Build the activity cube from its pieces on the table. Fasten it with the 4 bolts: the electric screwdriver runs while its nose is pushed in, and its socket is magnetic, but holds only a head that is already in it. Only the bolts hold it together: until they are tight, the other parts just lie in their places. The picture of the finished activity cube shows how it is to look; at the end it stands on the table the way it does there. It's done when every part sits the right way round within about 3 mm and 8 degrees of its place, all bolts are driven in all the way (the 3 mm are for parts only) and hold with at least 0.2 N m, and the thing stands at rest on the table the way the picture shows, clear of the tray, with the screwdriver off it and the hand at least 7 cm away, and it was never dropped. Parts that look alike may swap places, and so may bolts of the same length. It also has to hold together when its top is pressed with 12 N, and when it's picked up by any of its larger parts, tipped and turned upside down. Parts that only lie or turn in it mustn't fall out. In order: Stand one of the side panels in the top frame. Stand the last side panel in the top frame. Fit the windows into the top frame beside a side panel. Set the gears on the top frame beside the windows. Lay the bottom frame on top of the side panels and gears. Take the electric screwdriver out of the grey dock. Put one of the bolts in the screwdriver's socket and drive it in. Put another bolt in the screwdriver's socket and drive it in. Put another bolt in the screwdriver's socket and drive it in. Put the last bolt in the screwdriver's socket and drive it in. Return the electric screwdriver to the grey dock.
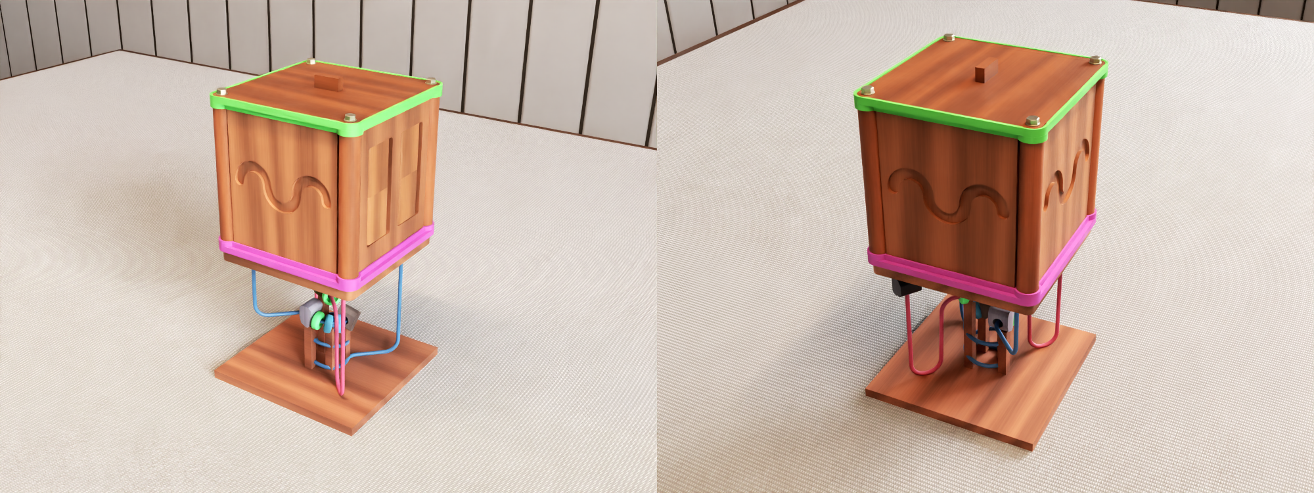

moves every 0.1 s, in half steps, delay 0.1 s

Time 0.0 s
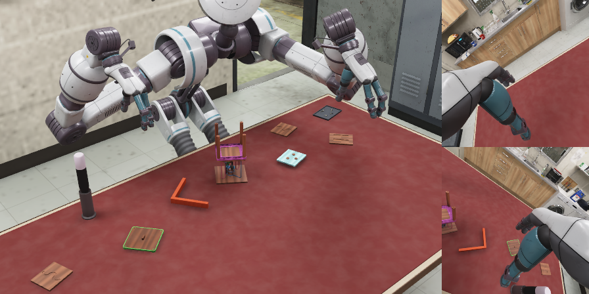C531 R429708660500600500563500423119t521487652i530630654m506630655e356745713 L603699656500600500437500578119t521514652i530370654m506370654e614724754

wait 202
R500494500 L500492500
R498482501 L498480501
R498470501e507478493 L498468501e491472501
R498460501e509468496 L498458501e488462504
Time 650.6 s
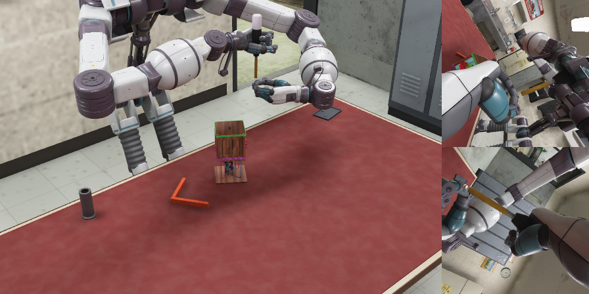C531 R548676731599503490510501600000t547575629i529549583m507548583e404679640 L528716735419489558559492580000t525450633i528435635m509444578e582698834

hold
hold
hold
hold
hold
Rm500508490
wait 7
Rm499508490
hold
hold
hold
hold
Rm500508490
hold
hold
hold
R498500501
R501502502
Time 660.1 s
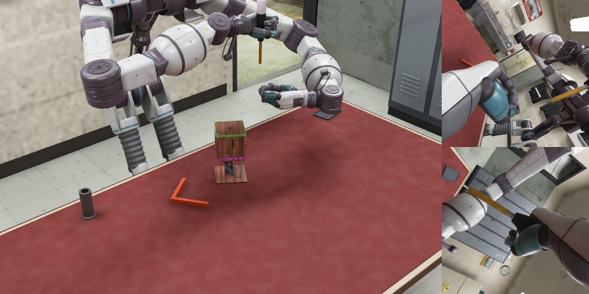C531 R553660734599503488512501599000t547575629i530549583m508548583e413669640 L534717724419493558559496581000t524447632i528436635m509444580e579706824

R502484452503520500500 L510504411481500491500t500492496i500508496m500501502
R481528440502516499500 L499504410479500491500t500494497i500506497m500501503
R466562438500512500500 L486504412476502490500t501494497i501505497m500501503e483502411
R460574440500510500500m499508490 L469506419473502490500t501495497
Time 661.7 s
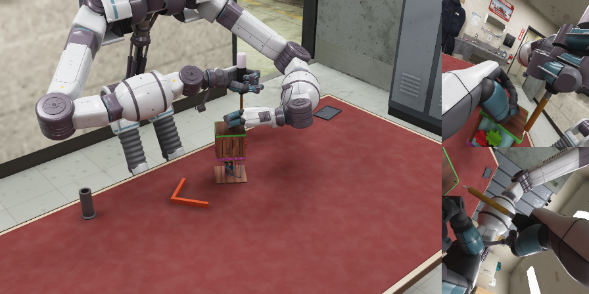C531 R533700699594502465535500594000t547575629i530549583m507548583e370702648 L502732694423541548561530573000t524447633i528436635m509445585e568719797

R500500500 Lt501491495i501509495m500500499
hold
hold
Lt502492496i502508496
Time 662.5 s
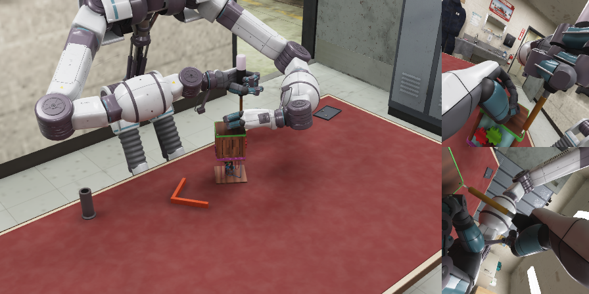C531 R533701699594502465535500594000t547575629i530549583m508548583e369702648 L502733694422541548561530573000t525448633i529436635m509445584e568719797

hold
Lt502492496i502508495
Ri500506490 Lt502491496
Lm500500499
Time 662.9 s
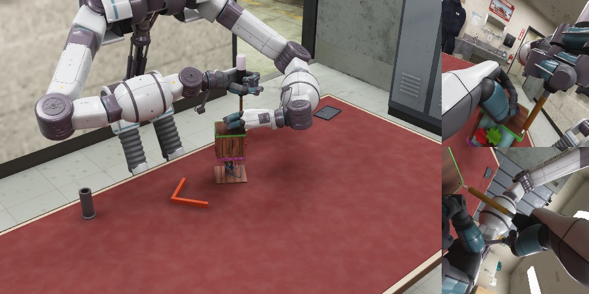C531 R533701699594502465535500594000t547575629i530549583m508548583e369702648 L502733694422541548561530573000t524448633i529436635m509445585e568719797

L500500500t501493496i500507496
Lt500495497i499505497m500500499
Lm500500501
Lt502493496i501507496
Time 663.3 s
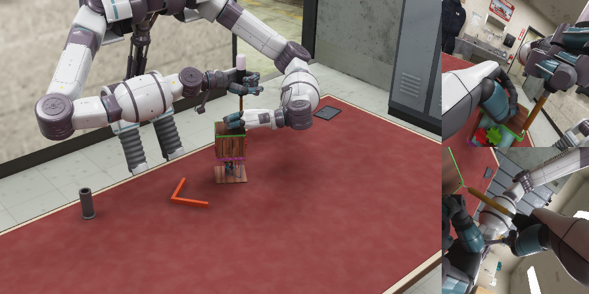C531 R533701699594502465535500594000t547575629i529549583m508548583e369702648 L502733694422541548561530574000t523447633i528436635m509445584e568719797

Lt502492496i501508495
Lm500500499
Li502508495m500500499
Ri501506490
hold
Rm499508490
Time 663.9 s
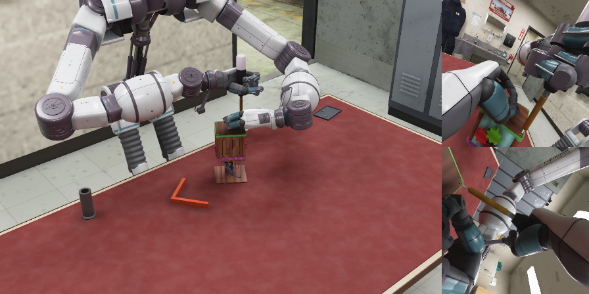C531 R533701699594502465535500594000t547575629i529549583m508548583e369702648 L502733694422541548561530573000t524447633i529436635m509445584e568719797

Li501508496
hold
Rm500508490 Lt501493496i500507496
Lt501495497i500505497m500500501
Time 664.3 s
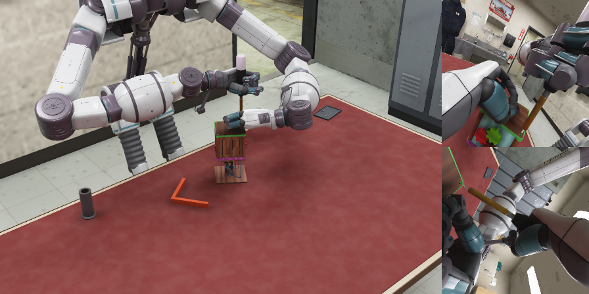C531 R533701699594502465535500594000t547575629i529549583m507548583e369702648 L502733694422541548561530573000t524447633i529436635m509445584e568719797

hold
Lt502494497i501506497
Lt502493496i501507496
hold
Lt502494497i501506496
hold
R500500500
R500502500 Lt502493496i501507496
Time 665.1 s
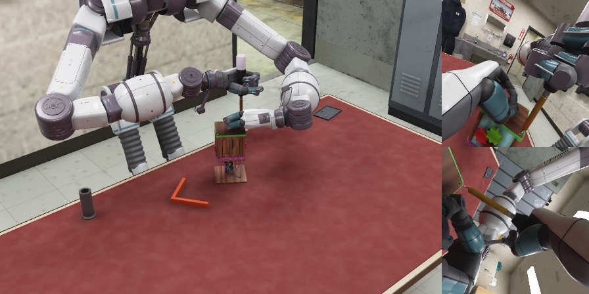C531 R533701699594502465535500594000t547575629i529549583m507548583e369702648 L502733694422541548561530573000t523447633i528436635m509445585e568719797

R500504500 Lt502492496
hold
Lt502493496m500500499
hold
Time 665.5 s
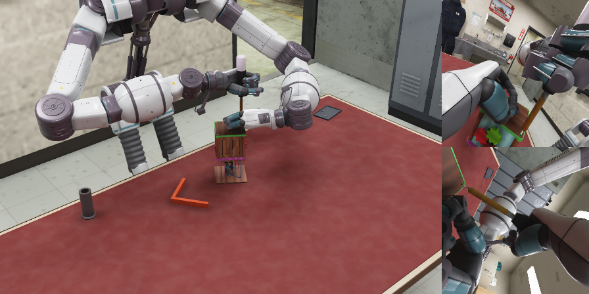C531 R533702699594502465535500594000t547575629i529549583m507548583e369703648 L502733694422541548561530573000t523447633i528436635m509445584e568719797

Ri501506490m501508490
hold
R500500500
hold
Rm500508490
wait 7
Rm499508490
hold
hold
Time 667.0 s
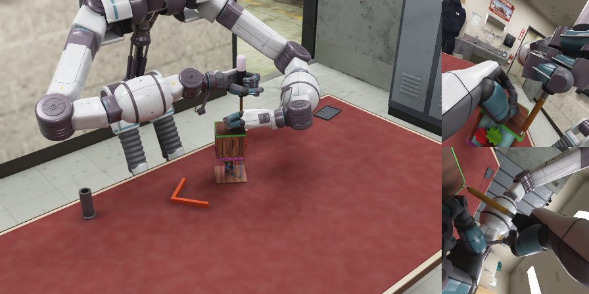C531 R533702699594502465535500594000t547575629i530549583m507548583e369703648 L502733694422541548561530573000t523447633i528436635m509445584e568719797

hold
Rm500508490
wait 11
R500500500
hold
R500502500m501508490
R498502501
R498502501
R500502500
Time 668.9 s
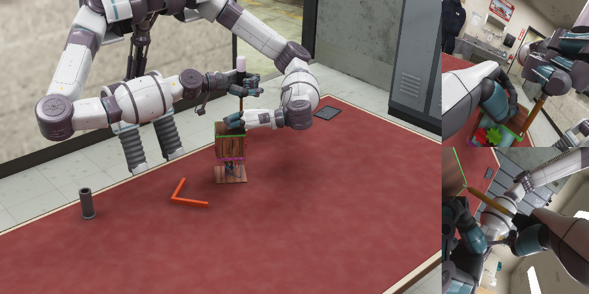C531 R533702699594503465535500594000t547575629i530549583m508548583e369703648 L502733694422541548561530573000t523447633i528436635m509445584e568719797

R500502500m500508490
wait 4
R500500500
hold
hold
Rm499508490
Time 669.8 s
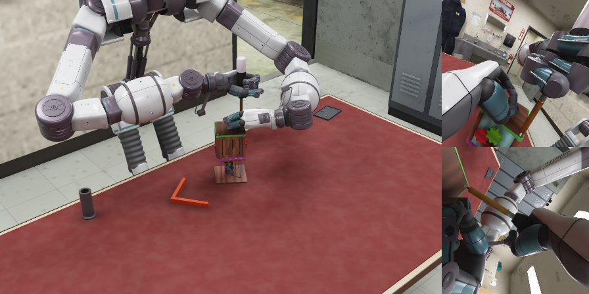C531 R533703698594502465535500594000t547575629i530549583m507548583e369703649 L502733694422541548561530573000t523447633i528436635m509445584e568719797

hold
hold
hold
hold
hold
Rm500508490
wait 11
Rm501508490
hold
hold
hold
hold
Rm500508490
hold
hold
hold
hold
hold
Rm499508490
hold
hold
hold
hold
hold
hold
hold
hold
Ri501506489m500508490
hold
hold
hold
hold
hold
hold
hold
Rm501508491
hold
hold
hold
Rm500508490
Ri500506490
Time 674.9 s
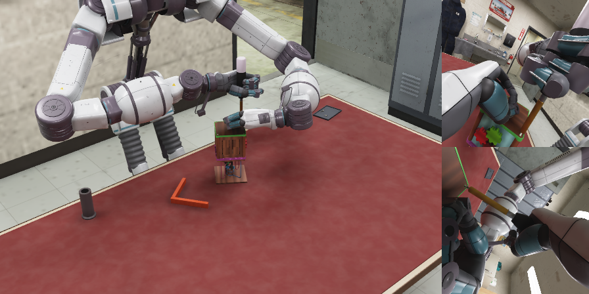C531 R533703698594502465535500594000t547575629i530549583m508548583e369703649 L502733694422541548561530573000t523447633i528436635m509445584e568719797

R500504500
R500508500
R500512500
R500514500
R499516498m500508490
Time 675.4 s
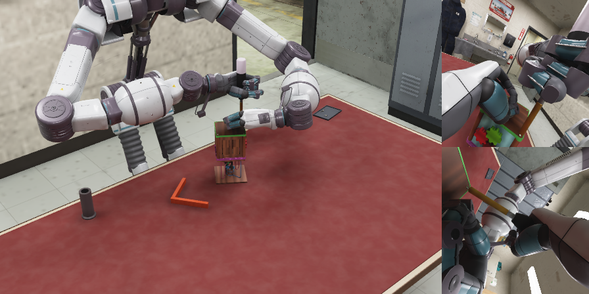C531 R533704699594503465535500594000t547575629i529549583m508548583e369704649 L502733694422541548561530573000t523447633i528436635m509445584e568719797

R500512497
R500510497
R500510497i501506490m500508490
R499510496
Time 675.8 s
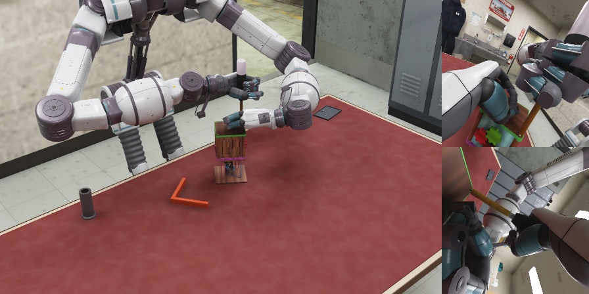C531 R533705698594504465535500594000t547575629i529549583m508548583e369704649 L502733694422541548561530573000t523447633i528436635m509445584e568719797

R501510494
R501510494
hold
R500510497i502506490
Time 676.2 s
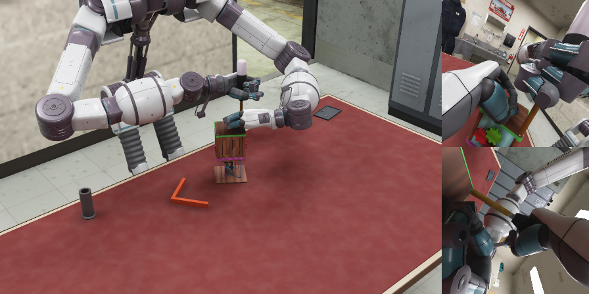C531 R533706698594505465535499594000t547575629i529549583m507548583e369703648 L502733694422541548561530573000t523447633i528436635m509445584e568719797

R500512497
hold
hold
hold
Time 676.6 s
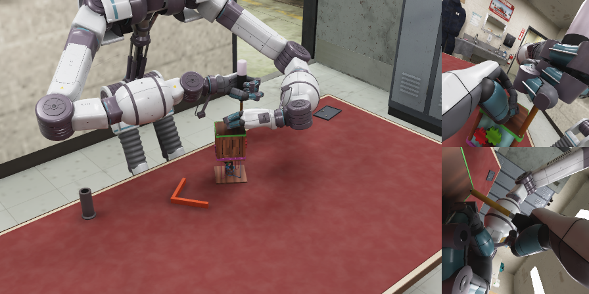C531 R533706698594506465535499594000t547575629i530549583m507548583e369703648 L502733694422541548561530573000t523447633i528436635m509445584e568719797

hold
hold
R499512496
hold
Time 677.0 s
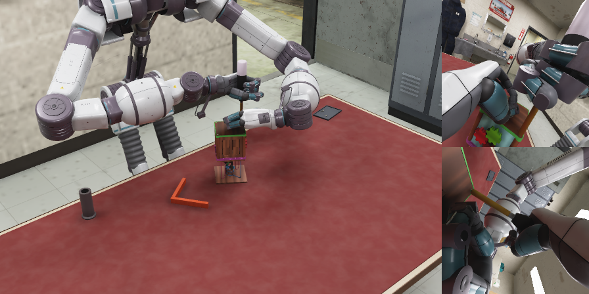C531 R533706698594506465535499594000t547575629i530549583m507548583e369703648 L502733694422541548561530573000t523447633i528436635m509445584e568719797

hold
hold
hold
hold
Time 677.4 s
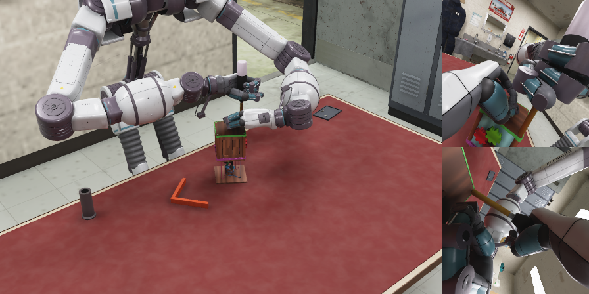C531 R533706698594506465535499594000t547575629i530549583m507548583e369703648 L502733694422541548561530573000t523447633i528436635m509445584e568719797

hold
hold
R500512497i501506489
hold
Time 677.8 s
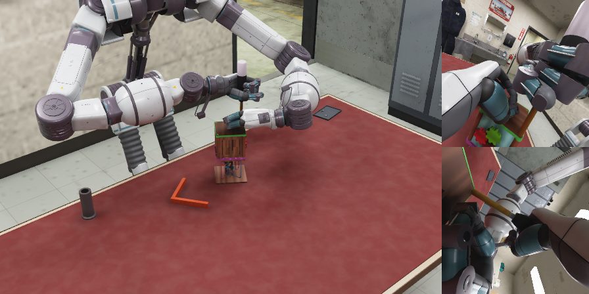C531 R533706698594506465535499594000t547575629i530549583m507548583e369703649 L502733694422541548561530573000t523447633i528436635m509445584e568719797

hold
Rm501508490
hold
R499512498
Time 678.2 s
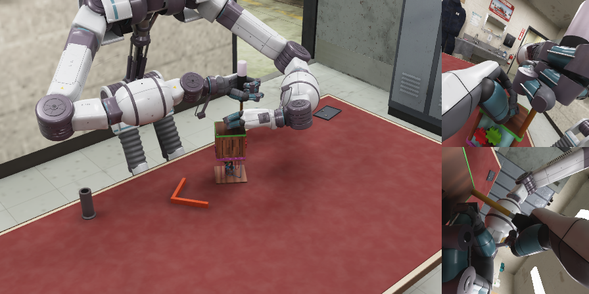C531 R533707698594506465535499594000t547575629i530549583m508548583e369703648 L502733694422541548561530573000t523447633i528436635m509445584e568719797

hold
hold
hold
hold
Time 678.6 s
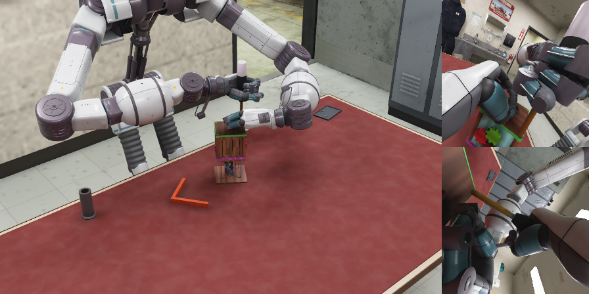C531 R533707698594506465535500594000t547575629i530549583m508548583e369703648 L502733694422541548561530573000t523447633i528436635m509445584e568719797

Rm500508490
hold
R499512496
Rm500509489
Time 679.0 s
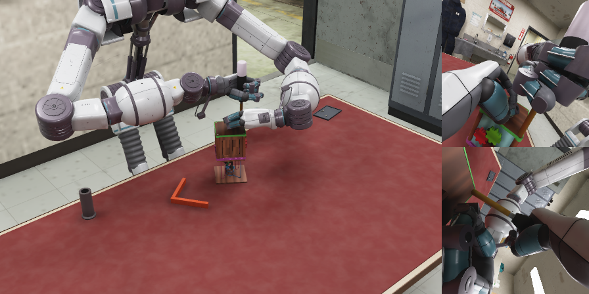C531 R533707698594506465535500594000t547575629i530549583m508548583e369703648 L502733694422541548561530573000t523447633i528436635m509445584e568719797

R500512497
hold
Rm500508490
hold
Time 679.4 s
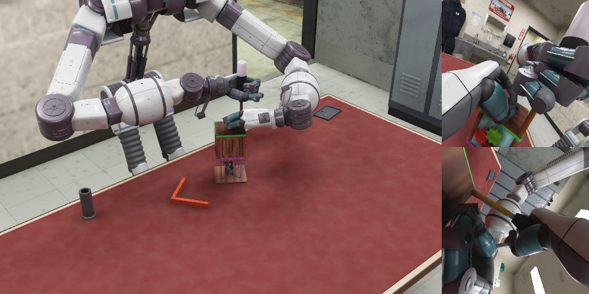C531 R533707698594506465535499594000t547575629i530549583m507548582e369703648 L502733694422541548561530573000t523447633i528436635m509445584e568719797

hold
Rm501509489
hold
hold
Rm500508490
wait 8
R499510498 L503502498
R500506500e493522510 L503504498
R498502501e493520510 L500506497
R498500501e494516509 L500508497
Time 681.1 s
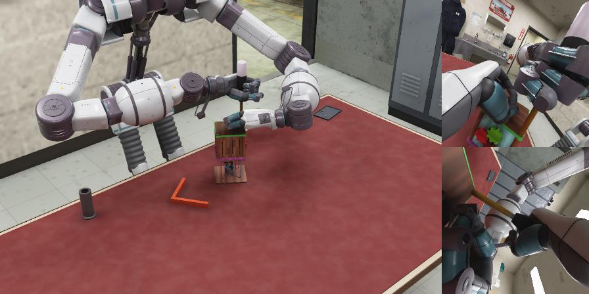C531 R533707698594505465535500594000t547575629i530549583m508548582e369703649 L502733694422541548561530573000t523447633i528436635m509445584e568719797

R498500501e495512506 L500508500
R498502501e495512506 L500508500
R498502501e496512505 L500506500
Re496510505 L500504500
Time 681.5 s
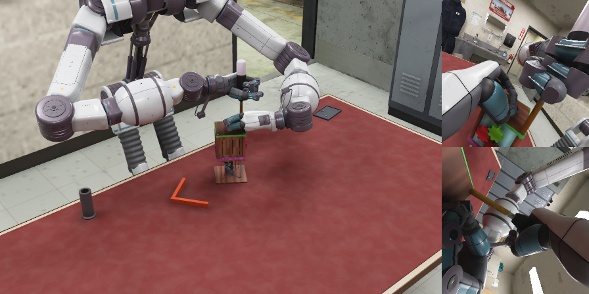C531 R533706699594504465535500594000t547575629i530549583m508548582e369704649 L502735693422541548561530573000t523447633i528436635m509445584e567719796

Re496510505 L500506500
Re496508505
Ri500506490e498508504 L500506500
Re498506504
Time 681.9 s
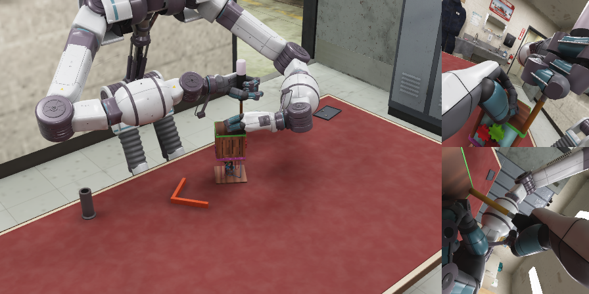C531 R533706699594504465535500594000t547575629i530549583m508548582e369704649 L502735694422541548561530573000t523447633i528436635m509445584e567720796

Re498506504 L500504500
Re498506504
Re497508502
Ri501506490e497506502
Re497506502
Re498506504
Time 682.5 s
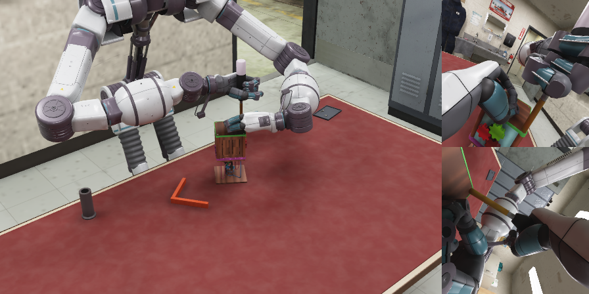C531 R533706699594504465535500594000t547575629i529549583m508548582e369704649 L502736694423541548561529573000t523447633i528436635m509445584e567720796

Re497506502
R500500500e498504501
R500498500e498502501
R500492500e499498498 L500502500
R500488500e500494497
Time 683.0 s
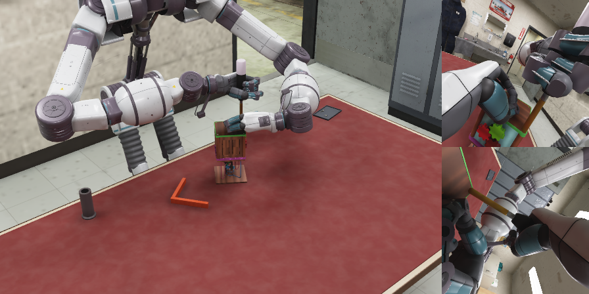C531 R533705699594504465535500594000t547575629i529549583m508548582e369704649 L502736694423541548561529573000t523447633i528436635m509445584e567720796

R500484500i501506490e503488493
R500482500e503484493
R500484500e503484493 L500498500
R500486500e503484493 L500492500
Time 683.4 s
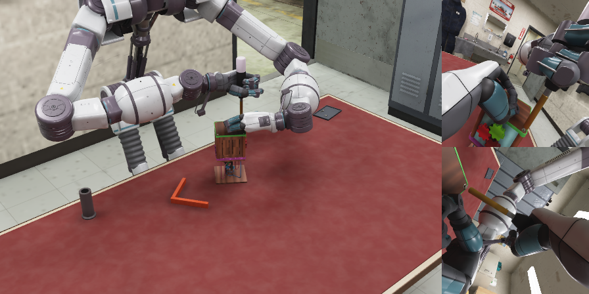C531 R533702699594503465535500594000t547575629i529549583m508548582e369703649 L502736693423541548561529574000t523447633i528436635m509445584e567720796

R500492500m500508491e503488493 L500488500
R498494501e503490493 L500484500
R498496501e501492494
Re502492496 L500496500
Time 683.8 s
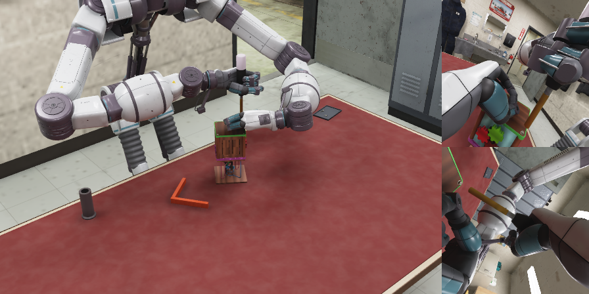C531 R533700699594503465535500594000t547575629i529549583m508548583e369702648 L502734693423541548561529573000t523447633i528436635m509445584e568719796

Re500492497
Re500494497
Re500494497
Rm500508490e502494496
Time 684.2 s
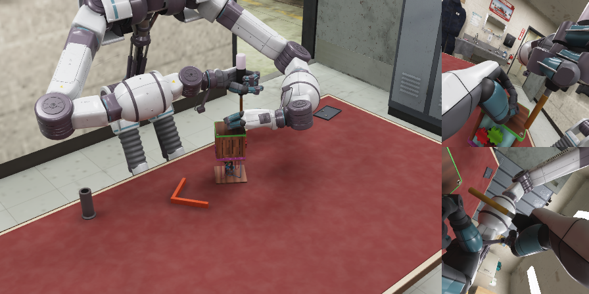C531 R533700699594502465535500594000t547575629i529549583m508548583e369701648 L502733693422541548561530573000t523447633i528436635m509445584e568719796

Re502494496
Re500494497
Re500494497
Re500494497
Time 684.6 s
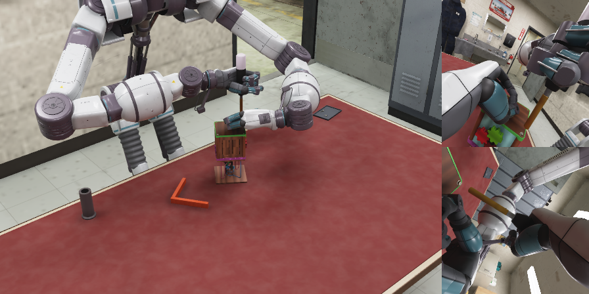C531 R533700699594502465535500594000t547575629i529549583m508548583e369701648 L502733693422541548561530573000t523447633i528436635m509445584e568719796

Re502494496
Re502492496
Re500492497
Re500494497
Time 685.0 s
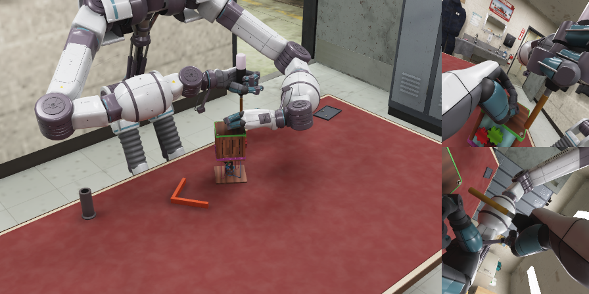C531 R533700699594502465535500594000t547575629i529549583m508548583e369701648 L502733693422541548561530573000t523447633i528436635m509445584e568719796

Re500494497
Re502494496
Re502492496
Re500494497
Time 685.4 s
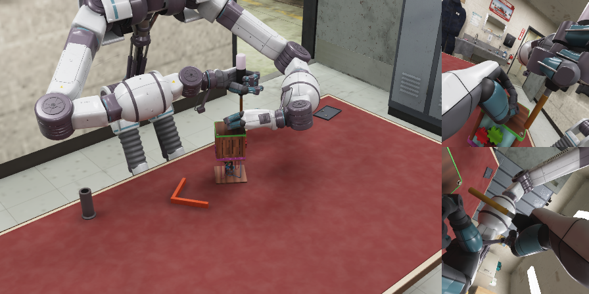C531 R533700699594502465535500594000t547575629i529549583m508548583e369701648 L502733693422541548561530573000t523447633i528436635m509445584e568719796

Re500494497
Re500494497
Re502494496
Re502492496
Re500492497
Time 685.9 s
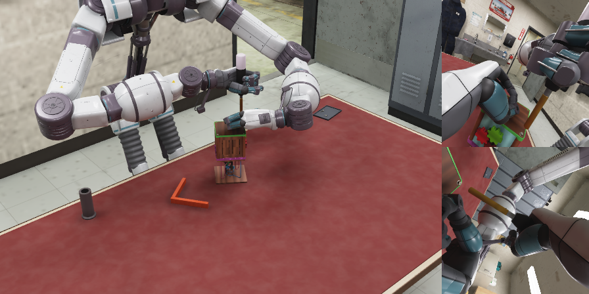C531 R533700699594502465535500594000t547575629i529549583m508548583e369702648 L502733693422541548561530573000t523447633i528436635m509445584e568719796

Re500492497
Rm500507489e500494497
Re502496496
Rm500509489e502494496
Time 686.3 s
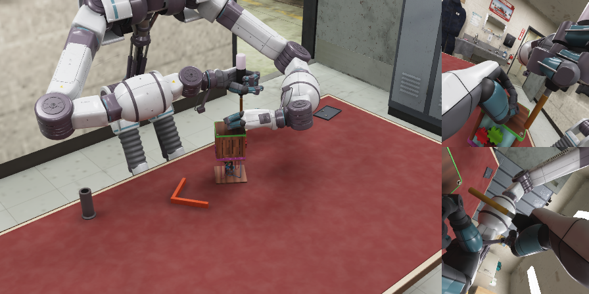C531 R533700699594503465535500594000t547575629i529549583m508548583e369701648 L502733693422541548561529573000t523447633i528436635m509445584e568719796

Re502492496
Re500492497
Rm500508490e500494497
Re500494497
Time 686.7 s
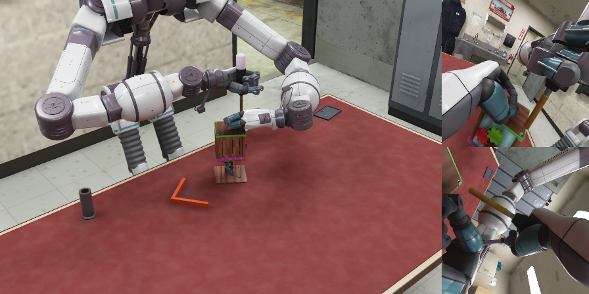C531 R533700699594502465535500594000t547575629i529549583m508548582e369701648 L502733693422541548561530573000t523447633i528436635m509445584e568719796

Rm500509489e502494496
Re502492496
Re500494497
Ri502506490m500508490e500492497
